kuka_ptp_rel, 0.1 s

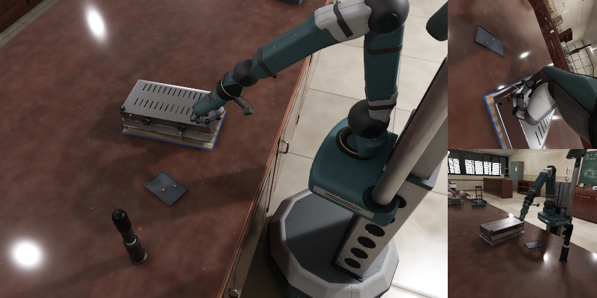R joints -25 4 126 11 -23, 492 206 103, 17 -18 -97, 72 69 0, 3, tips 18 32 107, 18 59 108, 6 43 70. Torso joints 446. Base. Camera 13 847 944, 34 -53 -78, -84 -53 -1

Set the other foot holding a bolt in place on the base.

PTP_REL {A1 -0.08, A2 0.17, A3 0.11, A4 -0.28, A5 0.06}
GRIP(2.3)
